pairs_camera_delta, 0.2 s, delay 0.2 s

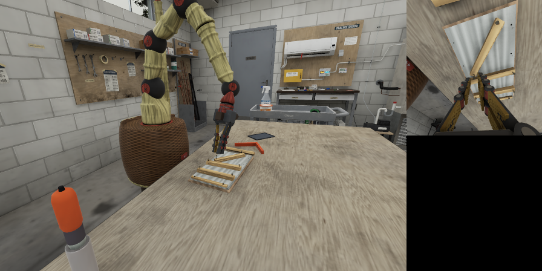R 66 62 831, -20 98 4, 73 18 -66, 18. Base. Camera 1141, -3 -95 -29

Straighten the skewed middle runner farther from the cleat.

position x=+0 y=+3 z=+0 rotation rx=-0.3 ry=-0.1 rz=+0.2 grip=-4
